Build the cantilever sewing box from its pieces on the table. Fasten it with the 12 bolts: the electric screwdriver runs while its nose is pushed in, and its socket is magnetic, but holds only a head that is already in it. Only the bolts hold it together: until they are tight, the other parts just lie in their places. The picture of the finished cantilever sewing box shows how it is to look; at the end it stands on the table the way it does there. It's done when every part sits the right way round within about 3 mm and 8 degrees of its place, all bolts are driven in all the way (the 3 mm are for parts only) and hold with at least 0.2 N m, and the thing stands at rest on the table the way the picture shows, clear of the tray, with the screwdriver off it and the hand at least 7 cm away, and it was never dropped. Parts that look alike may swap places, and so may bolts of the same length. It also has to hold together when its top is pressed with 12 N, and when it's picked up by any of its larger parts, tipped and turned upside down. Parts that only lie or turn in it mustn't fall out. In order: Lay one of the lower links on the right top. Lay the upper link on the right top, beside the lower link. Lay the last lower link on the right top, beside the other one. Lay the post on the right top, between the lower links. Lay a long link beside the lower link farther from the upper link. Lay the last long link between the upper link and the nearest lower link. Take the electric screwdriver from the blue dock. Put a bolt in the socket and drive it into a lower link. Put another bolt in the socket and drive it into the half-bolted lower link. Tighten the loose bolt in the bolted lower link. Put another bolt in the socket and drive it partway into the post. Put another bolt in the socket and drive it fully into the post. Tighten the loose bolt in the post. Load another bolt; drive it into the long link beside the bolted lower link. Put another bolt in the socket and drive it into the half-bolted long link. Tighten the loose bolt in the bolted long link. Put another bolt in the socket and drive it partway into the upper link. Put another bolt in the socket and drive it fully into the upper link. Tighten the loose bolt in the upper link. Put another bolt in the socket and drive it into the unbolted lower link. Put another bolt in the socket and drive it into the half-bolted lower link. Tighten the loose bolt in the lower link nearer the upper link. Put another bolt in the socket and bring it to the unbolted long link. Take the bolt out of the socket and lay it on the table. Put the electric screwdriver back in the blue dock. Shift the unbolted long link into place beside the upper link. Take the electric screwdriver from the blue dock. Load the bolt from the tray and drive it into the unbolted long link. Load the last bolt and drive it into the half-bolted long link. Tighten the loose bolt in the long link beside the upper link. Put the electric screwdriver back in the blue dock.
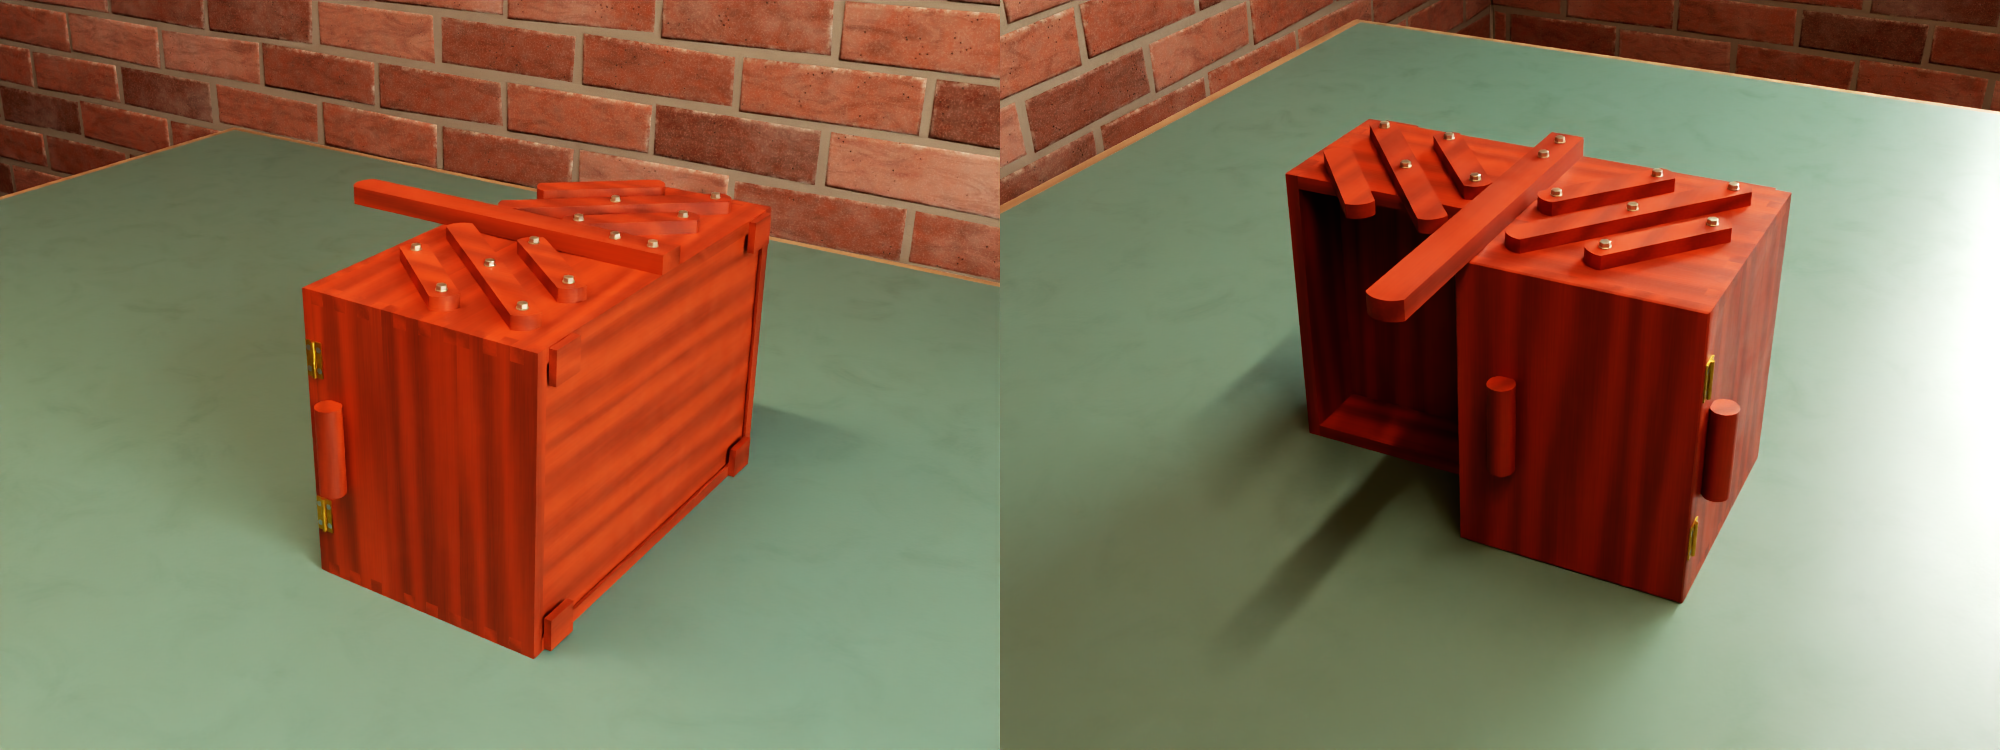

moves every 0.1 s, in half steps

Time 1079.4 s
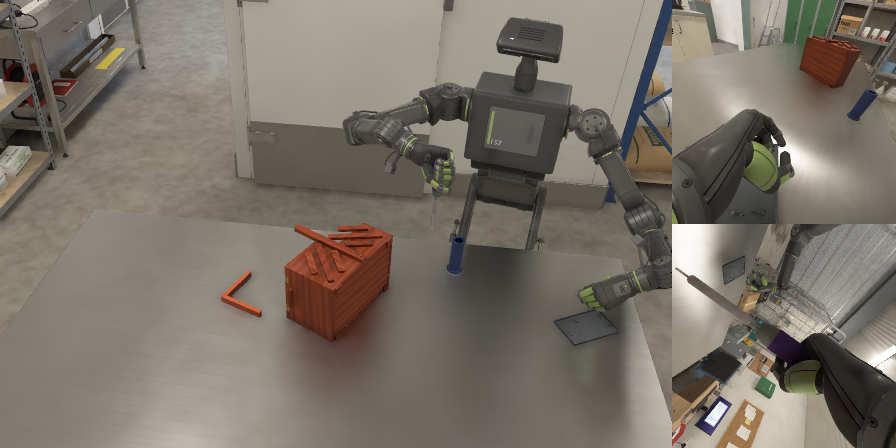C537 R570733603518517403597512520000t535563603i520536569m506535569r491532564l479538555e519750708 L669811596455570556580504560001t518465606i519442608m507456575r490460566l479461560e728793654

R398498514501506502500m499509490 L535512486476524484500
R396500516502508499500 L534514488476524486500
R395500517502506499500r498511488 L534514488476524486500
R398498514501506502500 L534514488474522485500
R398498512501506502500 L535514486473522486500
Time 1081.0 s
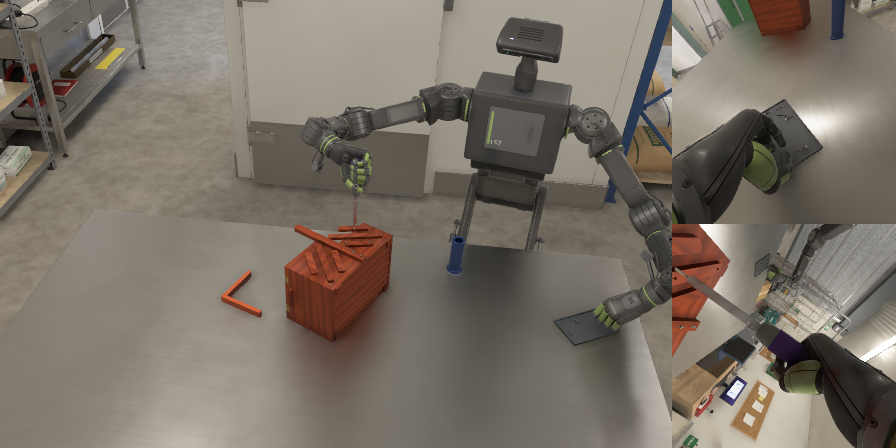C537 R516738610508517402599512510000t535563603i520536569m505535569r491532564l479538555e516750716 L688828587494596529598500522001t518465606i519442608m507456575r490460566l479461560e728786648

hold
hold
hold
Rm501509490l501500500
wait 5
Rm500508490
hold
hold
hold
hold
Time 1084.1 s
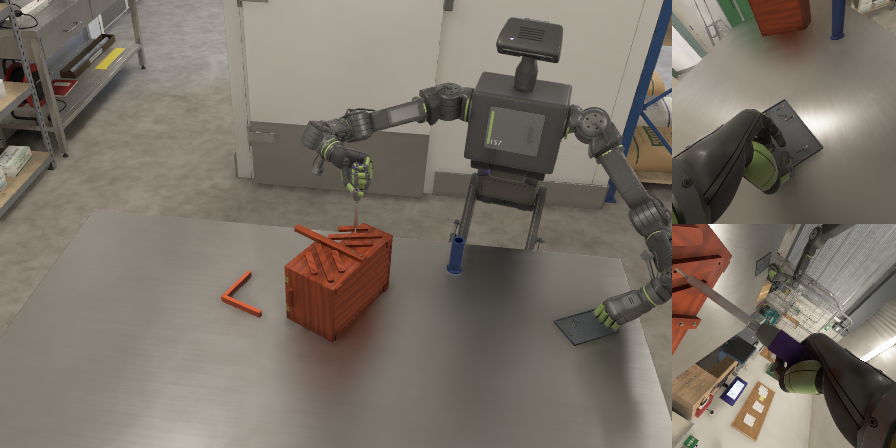C537 R516739606508517402599512510000t535563603i520536569m505535569r491532564l479538554e517750713 L688828587494596529598500522001t518465606i519442608m507456575r490460566l479461560e728786648

R503498495l501500501
R503498497
R502498499
hold
R503500503r499511488
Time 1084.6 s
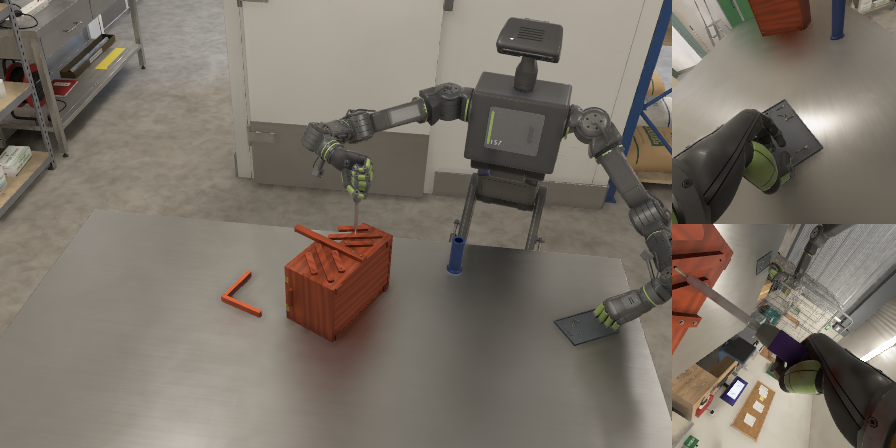C537 R516739605508517402599512510000t535563603i520536569m506535569r491532564l479538555e518750712 L688828587494596529598500522001t518465606i519442608m507456575r490460566l479461560e728786648

Rm500508490
hold
R503498503
R501500502
R501500502
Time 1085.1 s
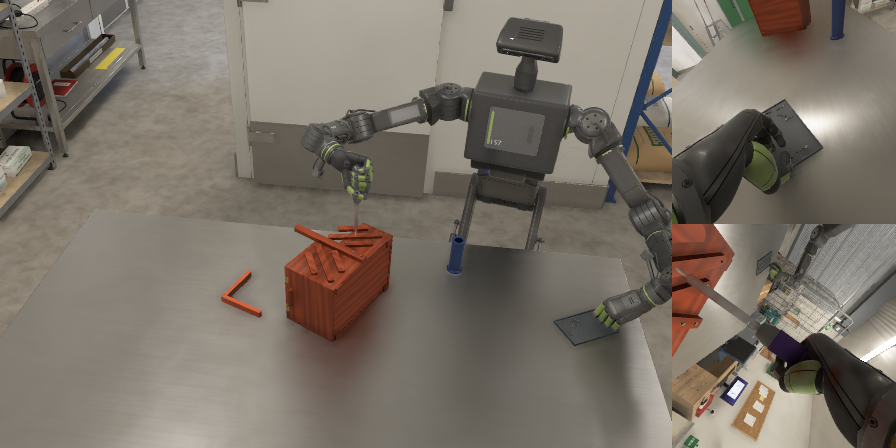C537 R516740605508517402599512510000t535563603i520537569m506535569r491532564l479538555e517750712 L688828587494596529598500522001t518465606i519442608m507456575r490460566l479461560e728786648

R503500503m499508490
R503502503l500501500
R500502503
R500502503
R503502503
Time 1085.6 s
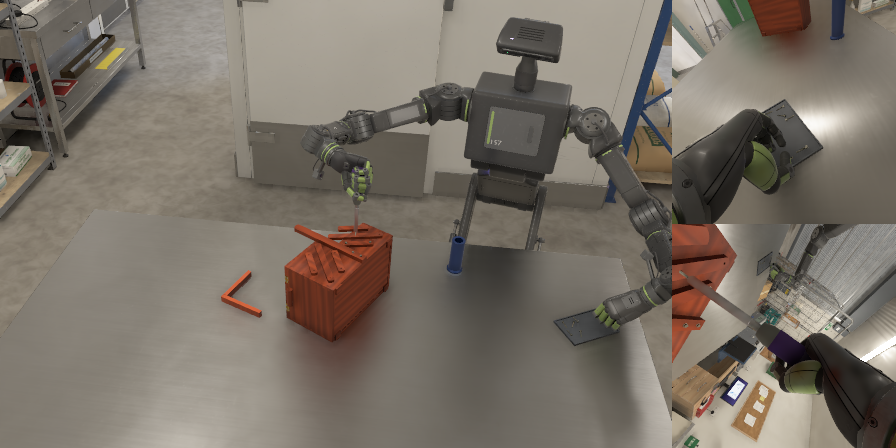C537 R516741605508517402599511510000t535563603i520536569m505535569r491532564l479539554e517751712 L688828587494596529598500522001t518465606i519442608m507456575r490460566l479461560e728786648

R503502503
Rl501500500
R501498502l501499500
R501498502m500508490
R503500503
hold
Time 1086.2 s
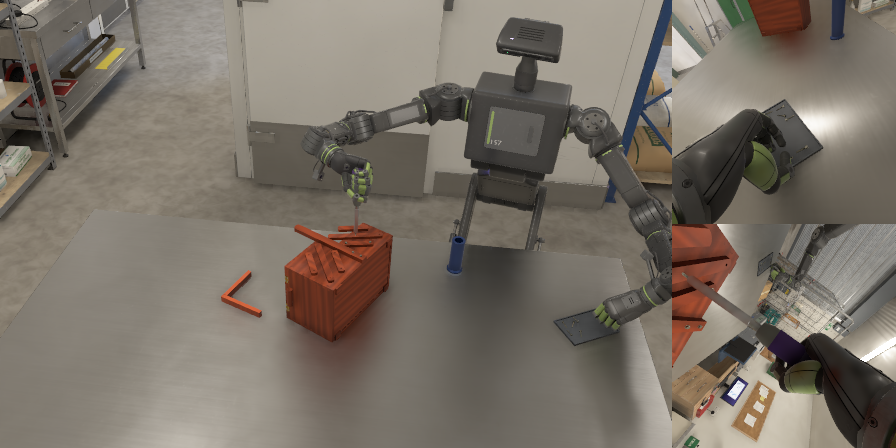C537 R517742605508517402599512510000t535563603i520536569m505535569r491532564l479538554e517752713 L688828587494596529598500522001t518465606i519442608m507456575r490460566l479461560e728786648

hold
hold
Rm501508490
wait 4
R501498502
R501502502
R501506502m500508490
R501508502
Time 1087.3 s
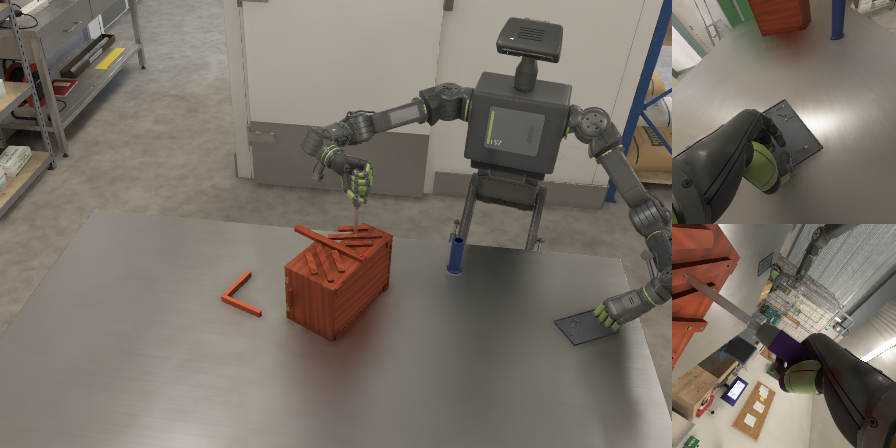C537 R517743605508517402599512510000t535563603i520536569m506535569r491532564l479538554e517752713 L688828587494596529598500522001t518465606i519442608m507456575r490460566l479461560e728786648

R501512502r500511489
hold
R500508500
R500508500
R500510500
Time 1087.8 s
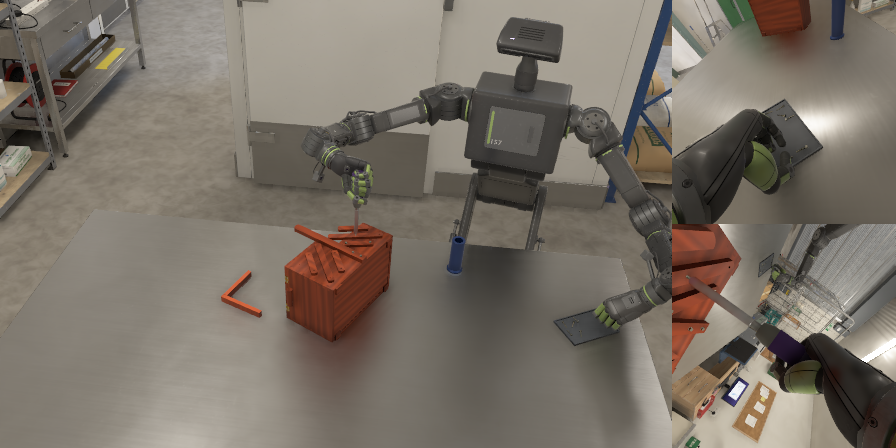C537 R517744605508518402599512510000t535563603i520536569m506535569r491532564l479538554e518752712 L688828587494596529598500522001t518465606i519442608m507456575r490460566l479461560e728786648

Rm499508490r499511488
hold
hold
Rl501501501
R501510502
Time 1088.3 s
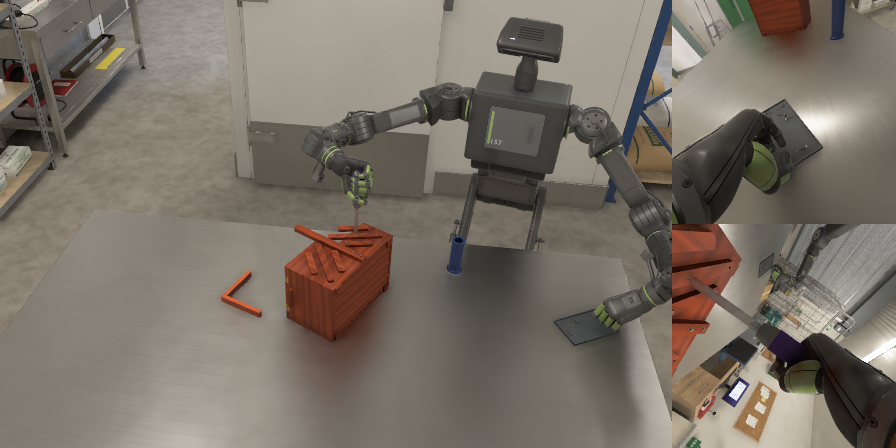C537 R517744605508518402599512510000t535563603i520537569m505535569r491532564l479538555e518752712 L688828587494596529598500522001t518465606i519442608m507456575r490460566l479461560e728786648

hold
Ri502508488m500508490r499511488
Rl501500500
hold
R498510501m501508490
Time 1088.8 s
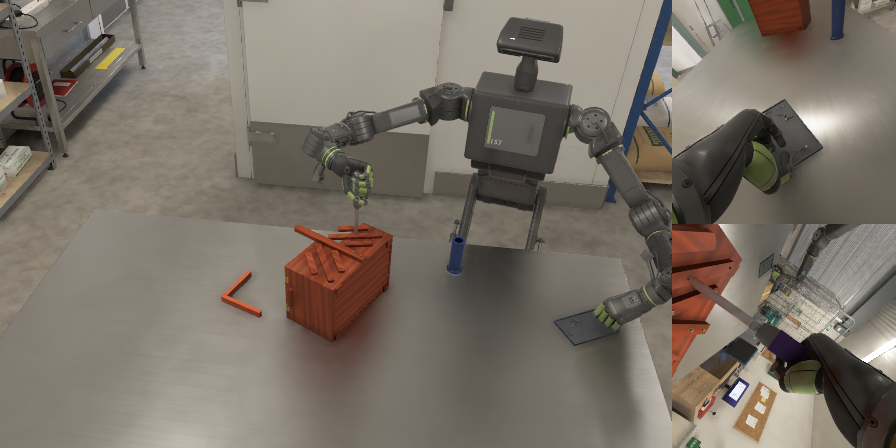C537 R517744605508518402599512510000t535563603i520536569m505535569r491532564l479538555e518752712 L688828587494596529598500522001t518465606i519442608m507456575r490460566l479461560e728786648

hold
hold
hold
hold
R500510503
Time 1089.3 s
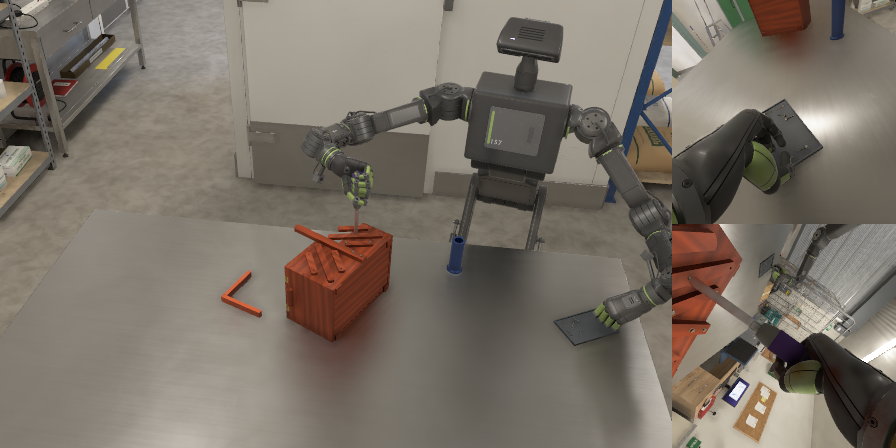C537 R517744605508518402599512510000t535563603i520537569m506535569r491532564l479538555e518752712 L688828587494596529598500522001t518465606i519442608m507456575r490460566l479461560e728786648

hold
hold
Rr498511488
R501510502m500508490
hold
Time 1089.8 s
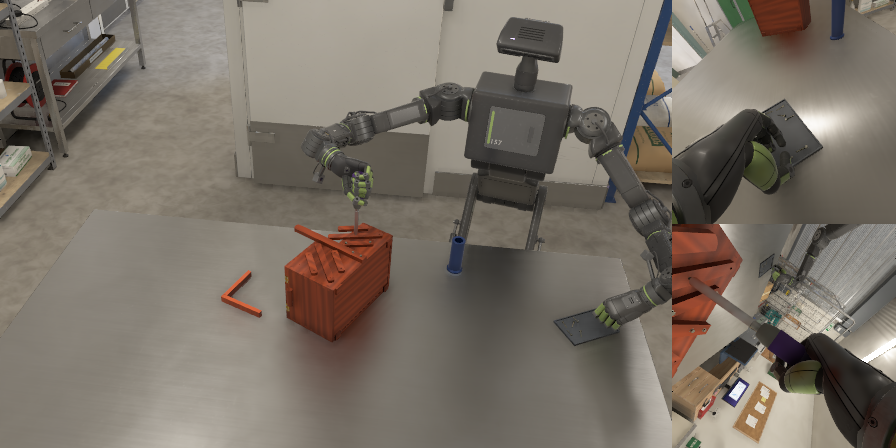C537 R517745605508518402599512510000t535563603i520536569m506535569r490532564l479538555e518752712 L688828587494596529598500522001t518465606i519442608m507456575r490460566l479461560e728786648

R498510501
Rl501499500
Ri501508488r499511488
hold
Re503516497
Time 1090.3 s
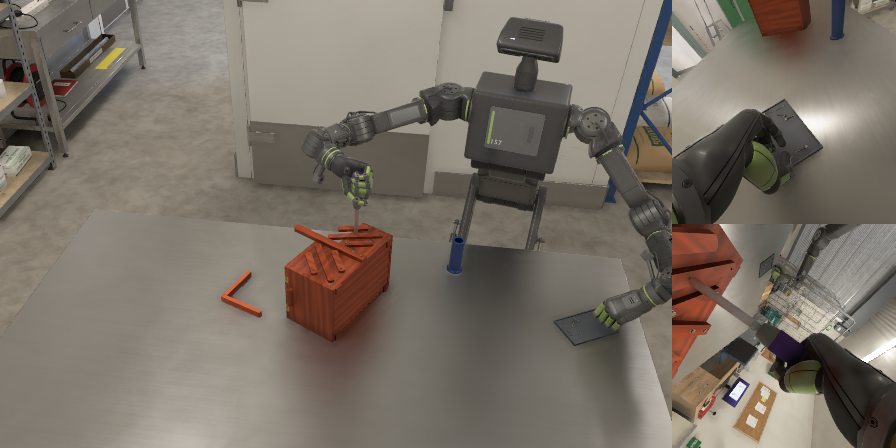C537 R517745605508518402599512510000t535563603i520537569m506535569r490532564l479538555e518752712 L688828587494596529598500522001t518465606i519442608m507456575r490460566l479461560e728786648

hold
Rl501500500
hold
hold
R500506503r500511488
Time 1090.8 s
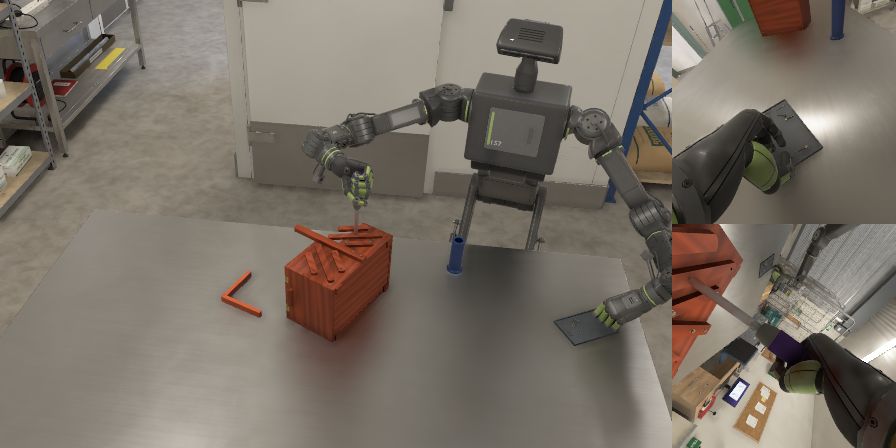C537 R517745605508518402599512510000t535563603i520537569m506535569r490532564l479538555e518753712 L688828587494596529598500522001t518465606i519442608m507456575r490460566l479461560e728787648

R500504503
R500500503497500500500m499508490
R500498503
R500494503496500498500
R501488504494500499500l500501500
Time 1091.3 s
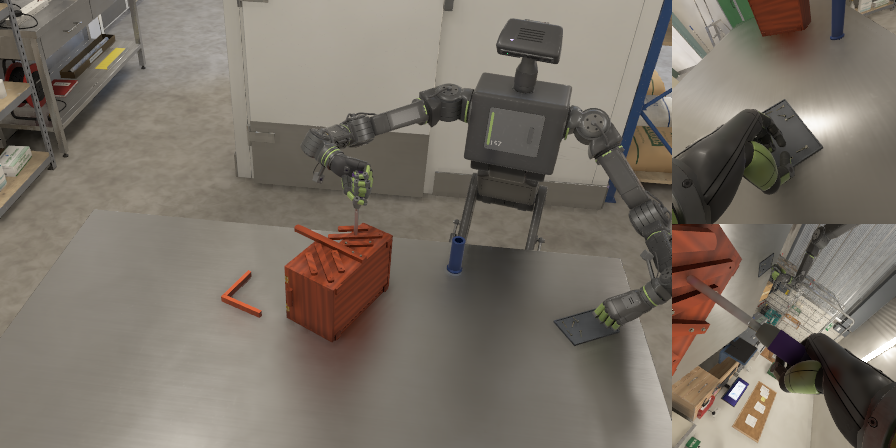C537 R517744605508517402599511510000t535563603i520537569m505535569r491532564l479538555e518753712 L688828587494596529598500522001t518465606i519442608m507456575r490460566l479461560e728787648

R501478504
R503464503m500508490
R504454502
R504450502l501500500
R503456503r499510487
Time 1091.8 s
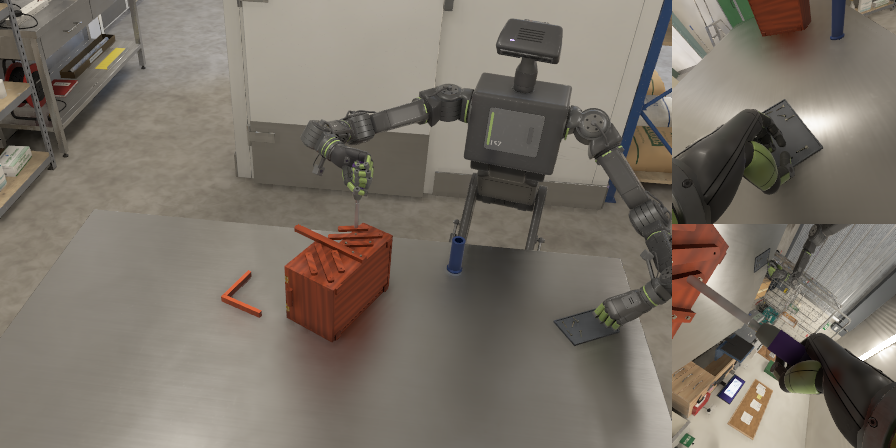C537 R517735605508515401599512510000t535563603i520537569m505535569r491532564l479538555e518750711 L688828587494596529598500522001t518465606i519442608m507456575r490460566l479461560e728787648

R500468503
hold
R503494503l500499500
Rm501508490
hold
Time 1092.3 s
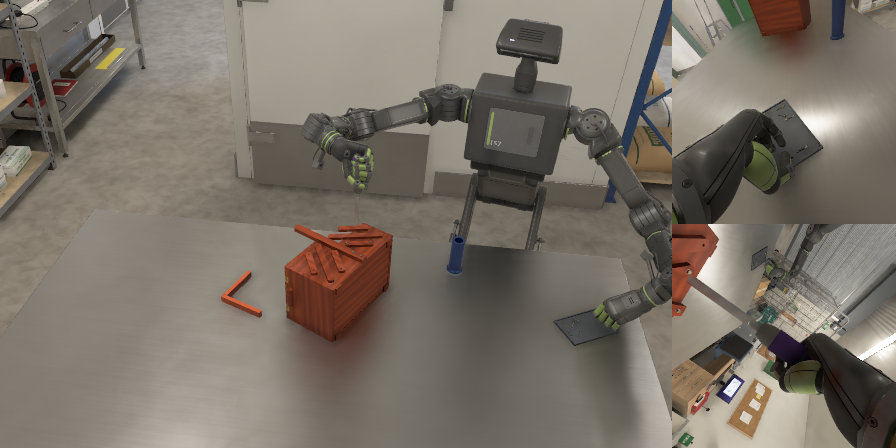C537 R517732605508515401599511510000t535563603i520537569m505535569r491532564l479538554e518748710 L688828587494596529598500522001t518465606i519442608m507456575r490460566l479461560e728787648

Rr498511488
hold
hold
Rr499511488
hold
Rm500509490
hold
hold
hold
Rl500501500
hold
hold
Rm499509490
hold
hold
Rl501499500
hold
hold
hold
Rm500509490
hold
Rr500511489
Rm501509490
hold
hold
hold
Rr499511488
Rl500501500
hold
hold
Rm500508490
hold
Rr498511488
Rm499508490
hold
Rl501499499
hold
hold
Rr499511488
hold
hold
Rm500509490l501500500
hold
hold
Rl500500501
Rm501508490
hold
Ri502507488l501501500
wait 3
Rr500511488
hold
Rm500508490
hold
Rr499511488
Rm499508490
hold
hold
Ri501508488
Rr498511488
hold
hold
Rl501500500
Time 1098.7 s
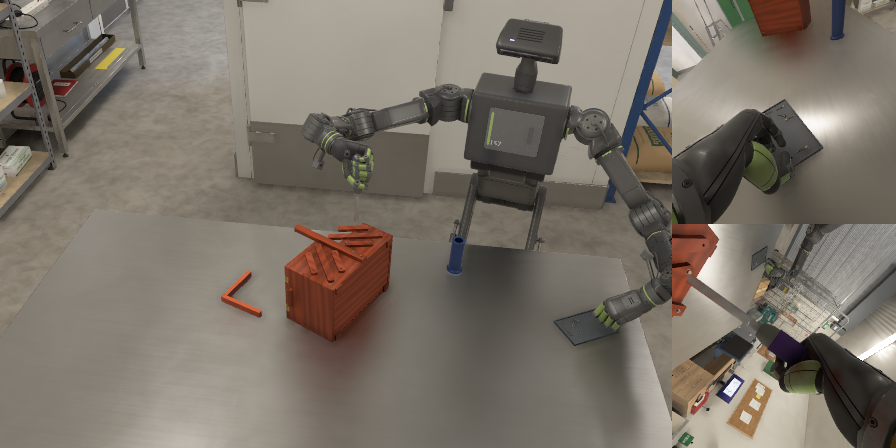C537 R517732605508515401599511510000t535563603i520537569m505535569r491532564l479538554e518748710 L688828587494596529598500522001t518465606i519442608m507456575r490460566l479461560e728787648

hold
Rm500508490
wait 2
L499500506497500497500
Rr499511487 L497504513495502494500
Rm501508490l501499500 L497506518494504489500
L495508522494504487500
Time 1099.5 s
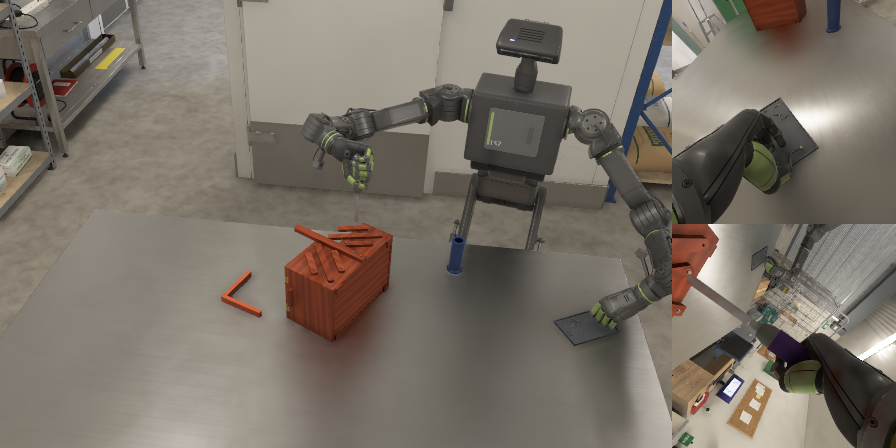C537 R517732605508515401599511510000t535563603i520537569m506535569r491532564l479538554e518748710 L687830590500597526598495520001t518465606i519442608m507456575r490460566l479461560e730788650

L493512526493504485500
L493516529493504485500
L495514519494502489500
R501496502 L499510508
Rl500501500 L498508504
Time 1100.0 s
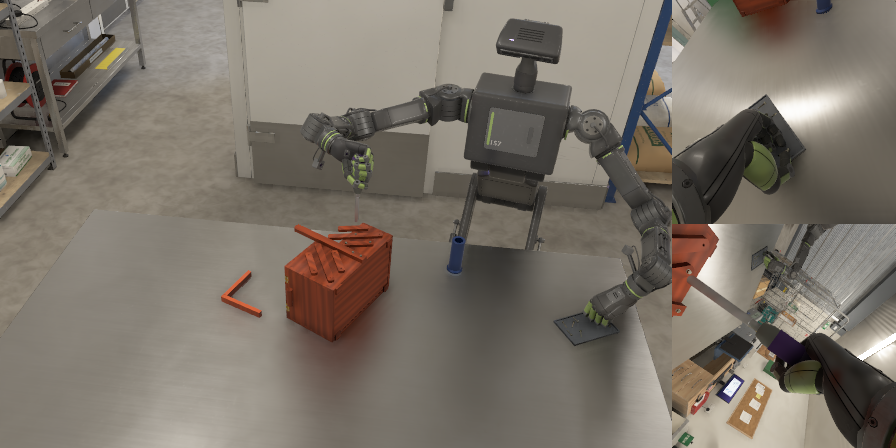C537 R516732605508515401599511510000t535563603i520537569m506535569r491532564l479537554e518748710 L686834594509597521597487519001t518465606i519442608m507456575r490460566l479461560e733790654

Rm500508490 L497506503
L496502501
Rl501500500 L496502501502502499500
Rr499511488 L493502501i499498501
L493502501
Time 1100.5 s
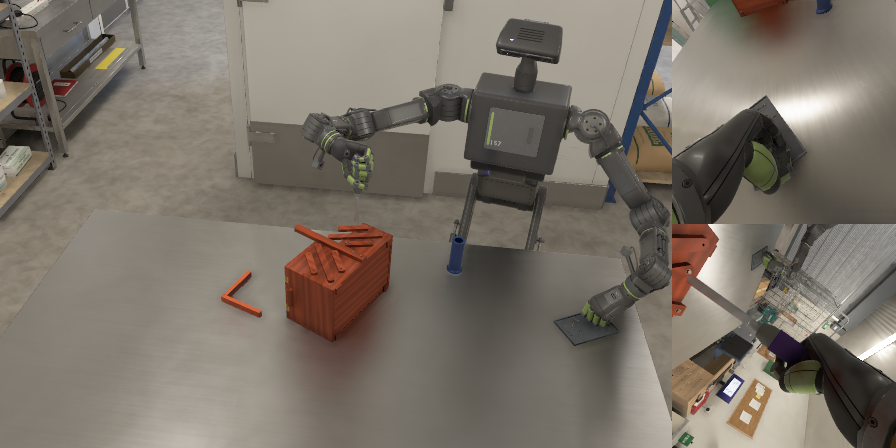C537 R516732605508515401599511510000t535563603i520537569m506535569r491532564l479538554e518748710 L685834594509597521597487518000t518465607i519443607m507456575r490460566l479461560e731790653

Rm499508490 L491502502
L490502500i499497502
L487502500
L489504499
L490504500i499496502
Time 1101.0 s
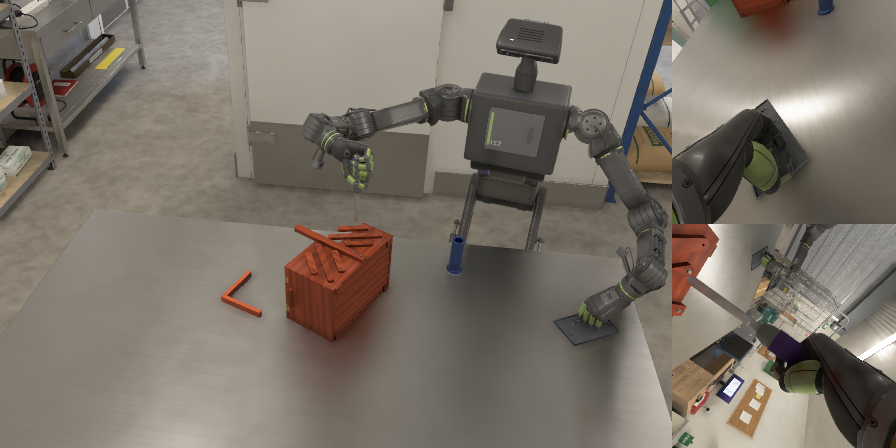C537 R516732605508515401599511510000t535563603i520537569m505535569r491532564l479538554e518748710 L682834593509597521598487518000t518465607i519443607m507456575r490460566l479461560e730791652

L490504500
L487504500
L489502499
Rm500509490 L493494501500498500500i499495502
Rl501500501 L501486502500496500500
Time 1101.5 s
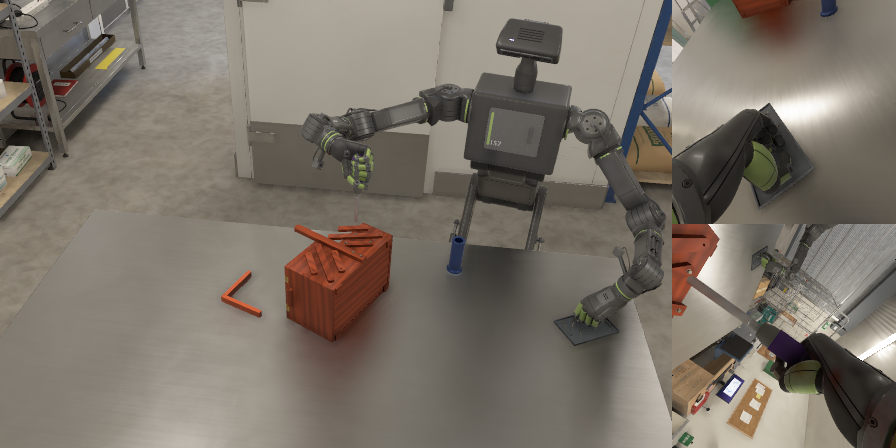C537 R516732605508515401599511510000t535563603i520537569m505535569r491532564l479538554e518748710 L679834593509597521597487518001t518465607i518441608m507456575r490460566l479461560e728791652

L510482500500484503500
L515484496499472506500i500502499
Rm501508490 L516488494501464507500i501503499
Rr500511488 L516490492501462507500
Ri501508488 L516492492499464508500
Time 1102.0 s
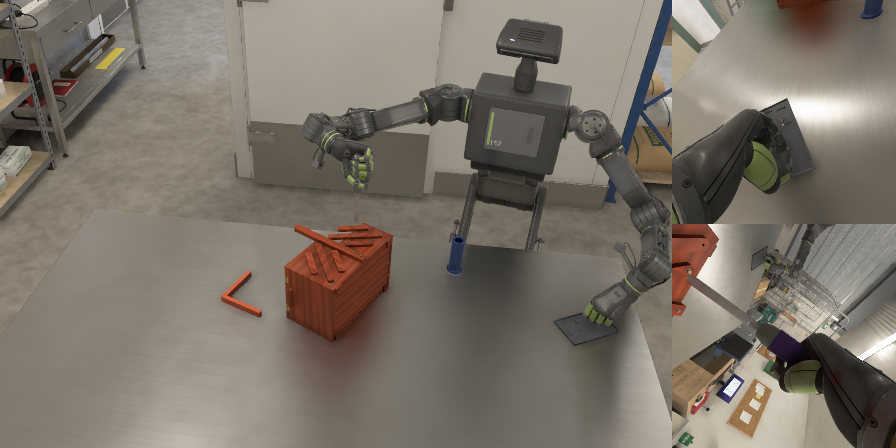C537 R516732605508515401599511510000t535563603i520537569m506535569r491532564l479538555e518748710 L682830591499597523590491542001t518465607i518441608m507456575r490460566l479461560e733792656

L515494493499464508500
Rr499511488 L516494494501462507500
L516494494501464507500
Rm500508490 L515492493499464508500
L515492493499464508500
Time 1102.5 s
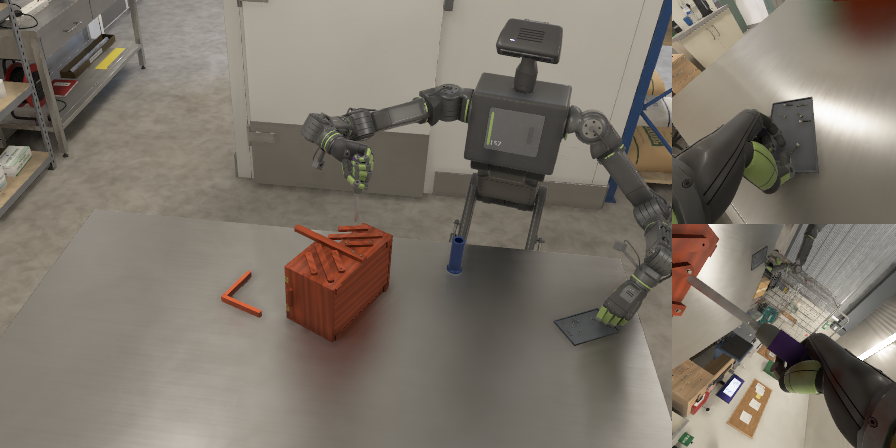C537 R516732605508515401599511510000t535563603i520537569m506535569r491532564l479538555e518748710 L686829588483597519569498573001t518465607i519441608m507456575r490460566l479461560e739794663

L515494496499466506500
L512494495499470506500
Rm499508490 L510494497499478506500
L507496499500486503500
L503498500500492500500
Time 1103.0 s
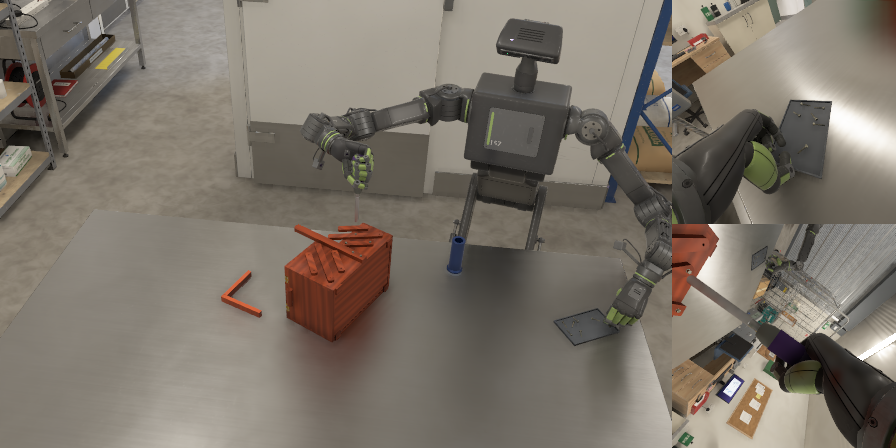C537 R517732605508515401599511510000t535563603i520537569m505535569r491532564l479538555e518748710 L688828587475596515552500586001t518465607i519441608m507456575r490460566l479461560e741795668

Rr498511488
hold
L501498502
Rl501500500
hold
Rm500508490
hold
hold
Rr499511488
Rm501508490
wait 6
Rm500508490
Rr500511488
hold
hold
hold
Rl500500499
hold
Rm499508490r499511488
hold
hold
Rl501500500
hold
hold
Rr498511489
Rm500508490
Rl501500501
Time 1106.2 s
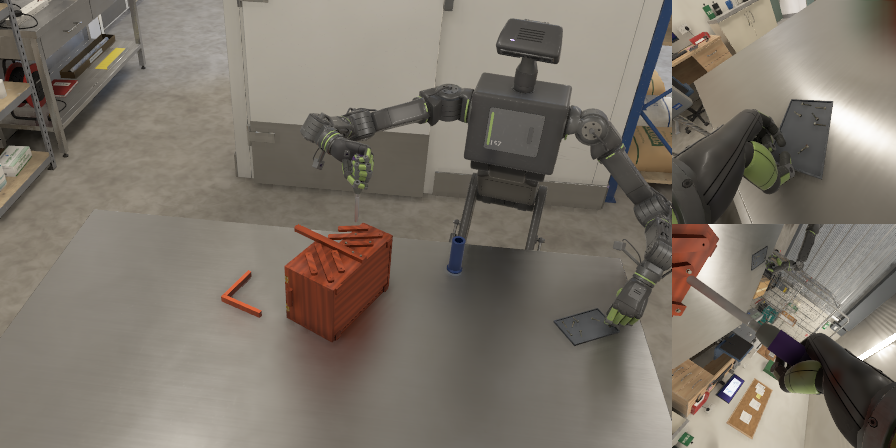C537 R516732605508515401599511510000t535563603i520537569m505535569r490532564l479538554e518748710 L688828587475596515551500586001t518465607i519441608m507456575r490460566l479461560e741795668

hold
Rr499511488
hold
Rm501508490
hold
hold
hold
Ri502507488
hold
hold
Rr499511488l500501500
Rm500508490
hold
hold
hold
Rl501500500
Rm499508490
Ri501507488l501499500
Rr499511487
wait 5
Rm500508490
Rl501500501 L500498503
L498500504498498501500
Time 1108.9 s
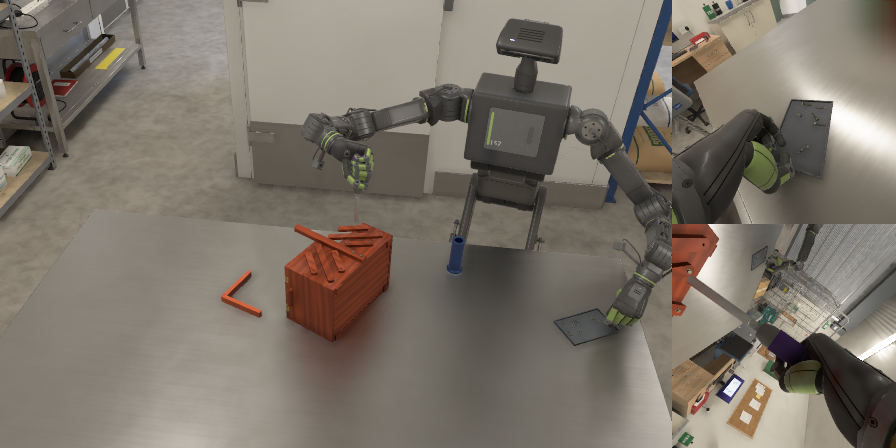C537 R516732605508515401599511510000t535563603i520536569m505535569r491532564l479538554e518748710 L688828587475596515551500586001t518465607i519441608m507456575r490460566l479461560e741795668

L495502504498494501500
L494502505498492501500
Rm501508490 L495502507498492501500
L494504508498492501500
L494504508498492501500
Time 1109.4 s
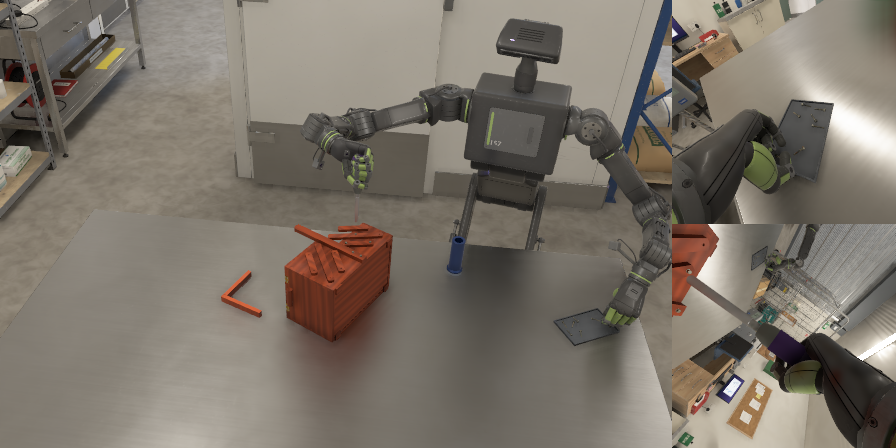C537 R516732605508515401599511510000t535563603i520536569m506535569r491532564l479538555e518748710 L686829588473596512545501589001t518465607i519441608m507456575r490460566l479461560e741797671

L492504506498492501500e499502511
L492504506497492500500
L491504508497490500500
L492506509498490501500
Rm500508490 L495504507498492501500
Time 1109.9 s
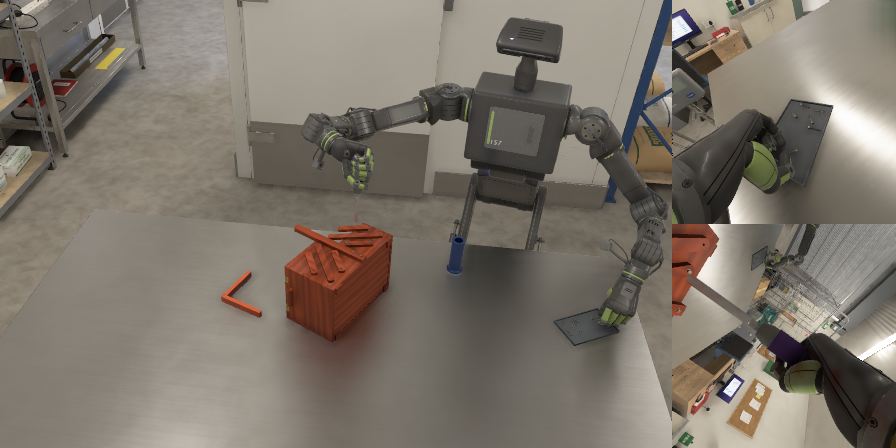C537 R516732605508515401599511510000t535563603i520536569m506535569r491532564l479538555e518747710 L684831589472596508538503592001t518465607i519441608m507456575r490460566l479461560e741799674

L495506507498492501500
L495508507498494501500
L498506504
Rm499508490 L501506502
Ri501508488 L501506502
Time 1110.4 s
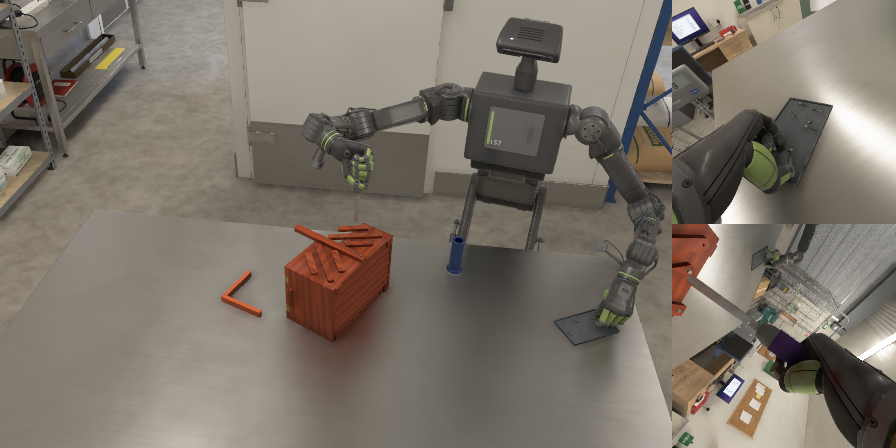C537 R516732605508515401599511510000t535563603i520536569m506535569r491532564l479538555e518747710 L683833590471596506534505594001t518465607i519441608m507456575r490460566l479461560e740800676

L501504502
L501504502
Rl501500500 L501504502
L501498502
hold
hold
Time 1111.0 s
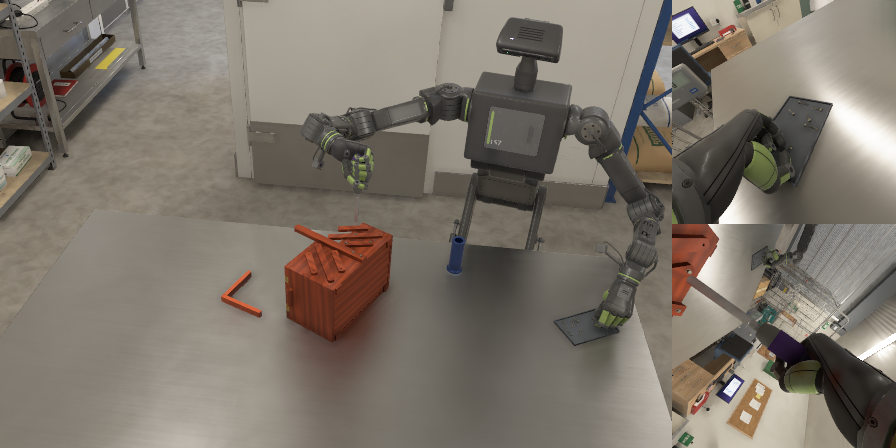C537 R516732605508515401599511510000t535563603i520537569m505535569r491532564l479538554e518747710 L683834590471596506534504594001t518465606i519441608m507456575r490460566l479461560e740801676

Rm500508490
Rr500511488
hold
hold
Rr499511488
Rm501508490
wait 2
L501500502500498500500
L501502502t500498500i500502500
Lt500499499i500503498m500500499
L501504502t500495497i501507496m500500497r500500497l500500498
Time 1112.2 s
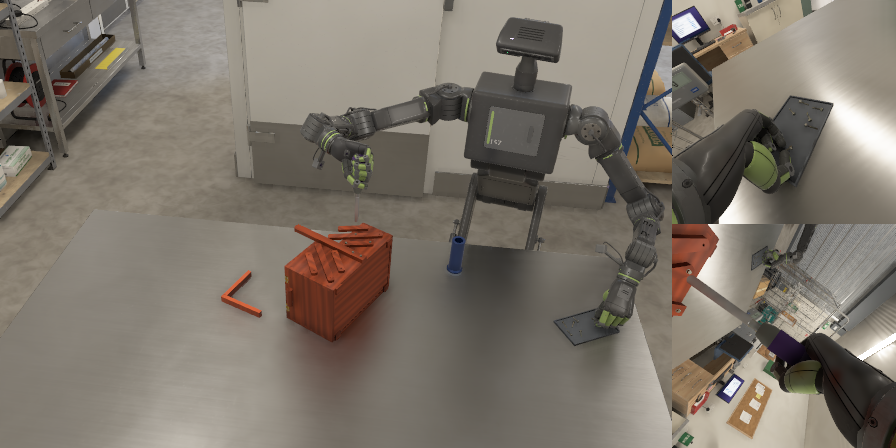C537 R516732605508515401599511510000t535563603i520537569m506535569r491532564l479538554e518747710 L683834590471596506533504594000t518464606i519443608m507456574r490460566l479461560e740801677

Rm500508490 Lt501492496i502509495
Rl500501500 Li501507497m500500497r500500497l501500497
Rr498511488 Lt500497499i500503499m500500497r500500497
Rm499508490 Lm500500497r500500497l501500498
Lt500493497i501507497m500500497r500500497l500500498
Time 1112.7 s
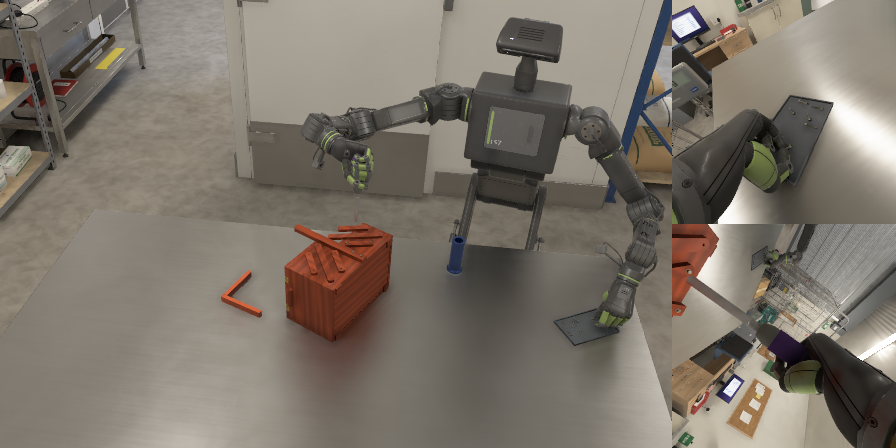C537 R516732605508515401599511510000t535563603i520537569m505535569r490532564l479539554e518747710 L683834590471596506533504594000t518460604i519447606m507456569r490460561l480461556e740801677

Rl501500500 Lt501491495i502509495m500500497r500500497l500500498
Lt501490495i502510495m500500497l500500498
Rr499511488 Lt501489494i502510494m500500497r500499497l500500498
Rl501499500 Lm500500497l500499498
Lt501489494i502510494m500500497
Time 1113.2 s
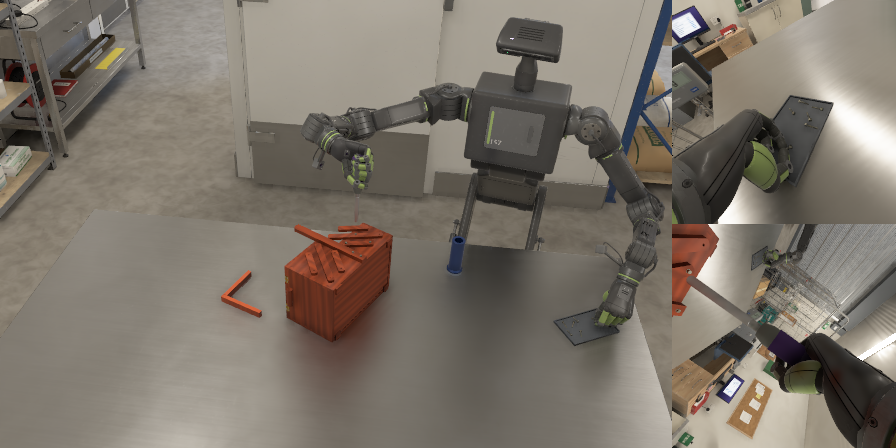C537 R516732605508515401599511510000t535563603i520537569m505535569r491532564l479538554e518747710 L683834590471596506533504594000t518460605i520447606m507456564r490459557l479460552e740801677

Rm500508490 Lm500499498r499499499l500499499
Ll500499499
Lr500499499
Rm501508490 Lr500499499l500499499
Lr500498499
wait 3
Rr500511488
Rl501500501
hold
Rm500508490
Rr499511488
hold
hold
Rm499508490
Li502511493
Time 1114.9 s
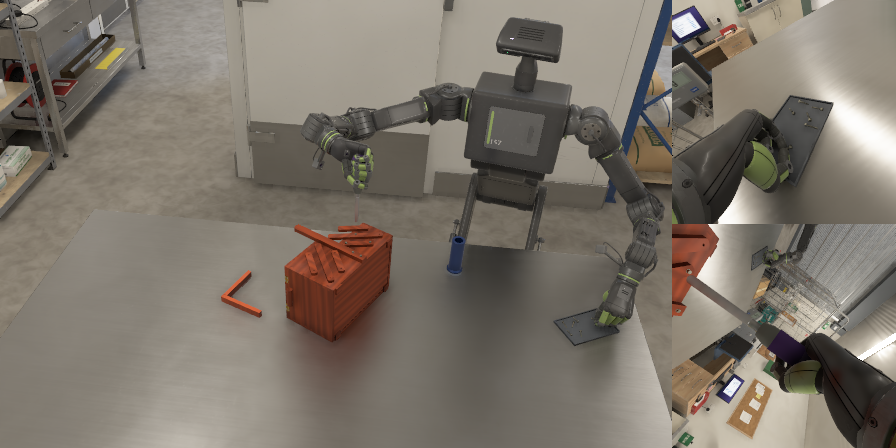C537 R516732605508515401599511510000t535563603i520537569m506535569r491532564l479538555e518747710 L683834590471596506533504594000t518460605i519447607m507455563r490457556l478458551e740801677

hold
hold
R508496501 L501500502
R524496501r498511488 L501496502
R543498498502498499500l500501500 L501492502t501489494
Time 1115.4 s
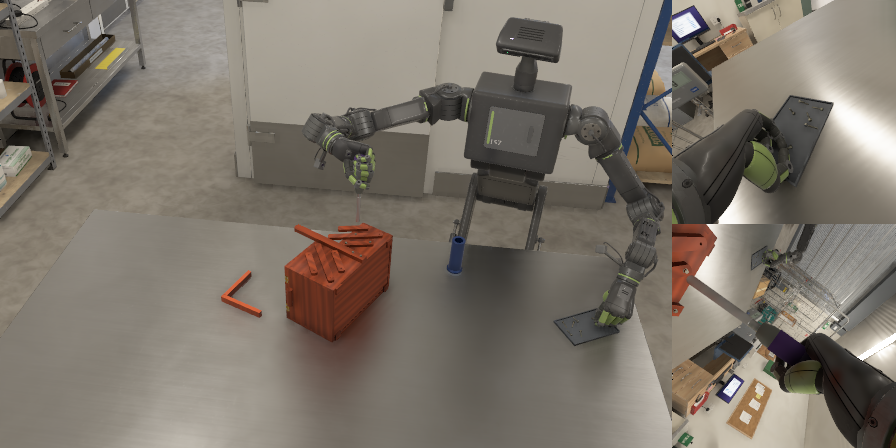C537 R517732605508515401599511510000t535563603i520537569m505535569r491532564l479538555e518748710 L683834590471596506533504594000t518460605i520447607m507455563r490457556l478458551e740801677

R564498496500496497500 L501486502
R581498495499496496500 L500476503
R593498493501494494500m501508490l501500500 L498460501500502503500
R600498492502494496500 L490450503502502509500
R605500491502494496500 L472450510508504519500
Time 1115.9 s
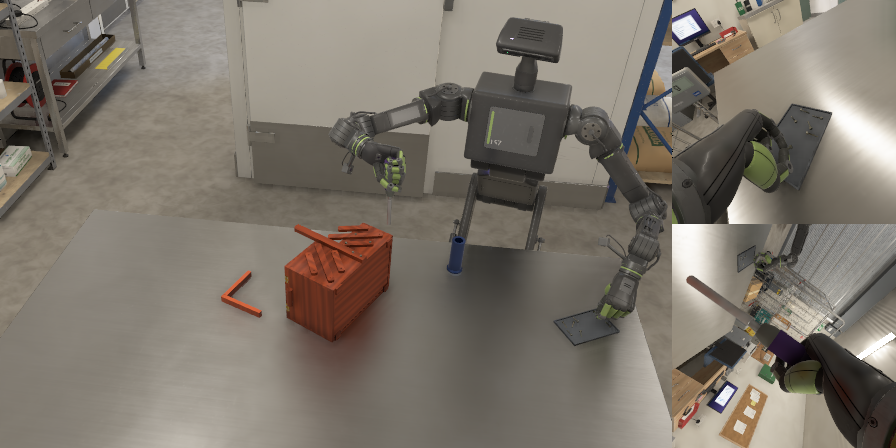C537 R540732602513515402599508514000t535563603i520537569m506535569r490532564l479539554e518752711 L682827590469595507534505594000t518460605i520447607m507455563r490457556l478458551e741799675

R606498493501494494500 L457458517514504527500
R606498493501494494500r499511488 L451466520517506533500
R605500491499494496500l501499500 L450470521515506534500
R603500493499494496500 L453474521515504534500
R605502491501494494500 L451476522517502536500
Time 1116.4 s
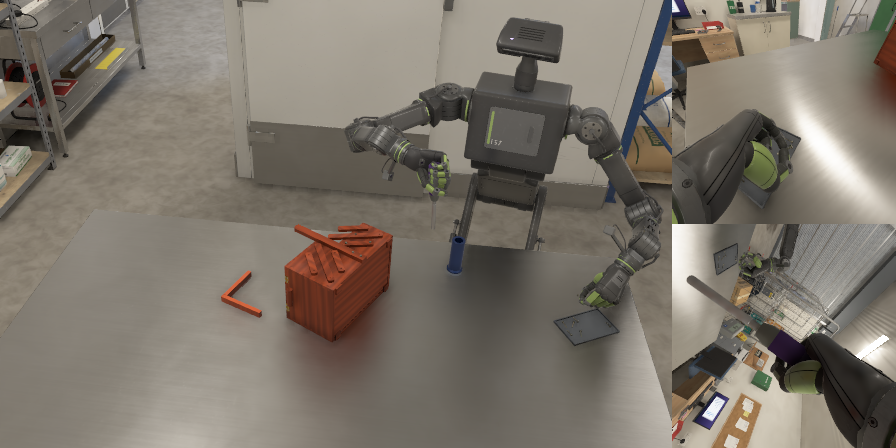C537 R566733599518514403598504518000t535563603i520537569m506535569r491532564l479538554e521754705 L670818595447582520537502593000t518460605i520447607m507455563r490457556l478458551e736802673

R605500491501494494500 L453480521517500536500
R605500491502494496500m500508490r500511489 L453484521515498534500
R603500493500494497500i502507488 L454486523515496534500
R603500493499494496500 L455488521515494534500
R604500494501494494500 L457490520512492534500
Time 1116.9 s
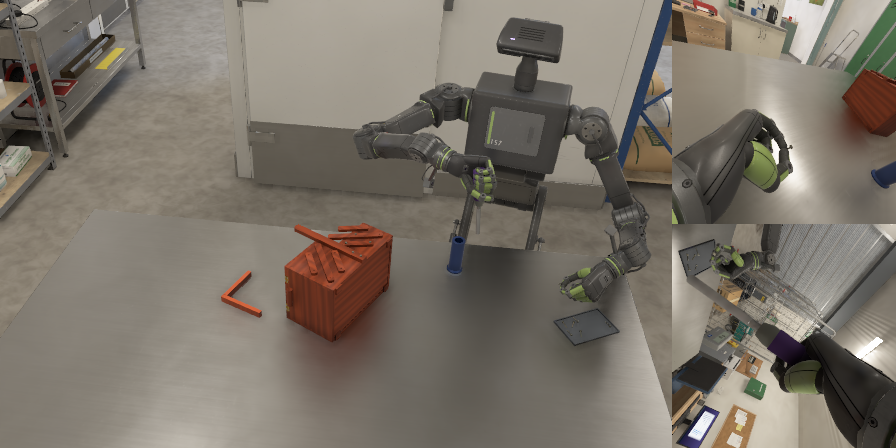C537 R598734596524513404597499524000t535563603i520537569m506535569r491532564l479538554e528753695 L655812601421554530534499594000t518460605i520448607m507455563r490457556l478458551e728809678

R603498493501494494500m499508490 L458492522514490533500
R603500493501494494500r499511488 L459494523514490533500
R596510493501492494500 L460494520514488533500
R584534495499490493500l500501500 L460496520514488533500
R563562497501490492500 L458496522514488533500
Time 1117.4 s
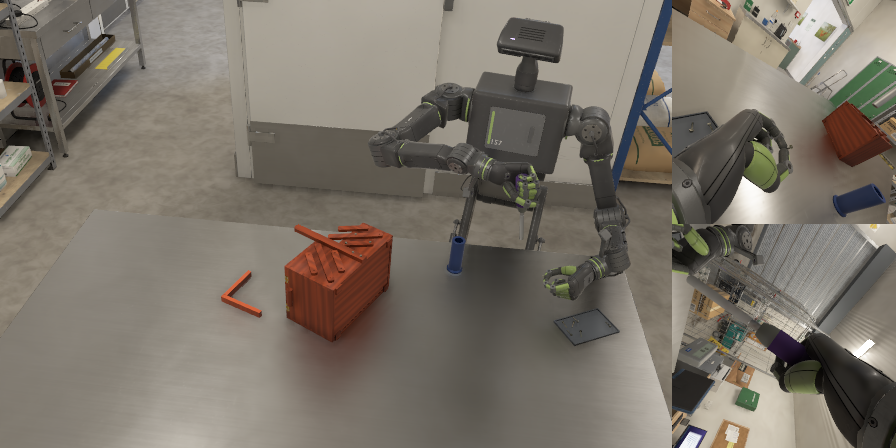C537 R623736593530511405595495530000t535563603i520537569m505535569r491532564l479538554e539754683 L644810606407527526526496596000t518460605i520448607m507455563r490457556l478458551e718816688

R533586502502488490500 L455496521514488533500
R509586505500490490500r498511488 L461492519513490528500
R501568504499492493500i501508488 L473486512508492516500
R503542503m500508490 L485482507504496507500
R505522503502498499500 L493484504
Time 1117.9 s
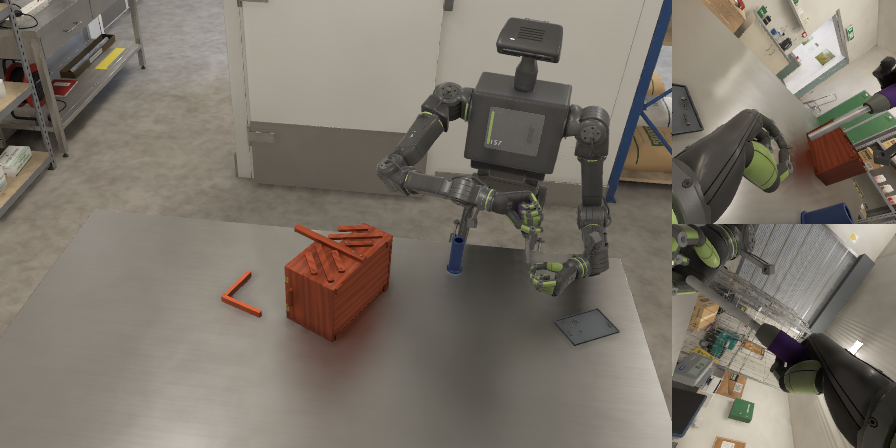C537 R630757593539508408592487538000t535563603i520537569m505535569r490532564l479539554e546774685 L635807610402502519519491598000t518460605i520448607m507455563r490457556l478458551e709820695

R504510502l501499500 L497488503500500503500
R501502502 L498490501
R500500503 L498494501500500500500
Rr499511488
L500496503
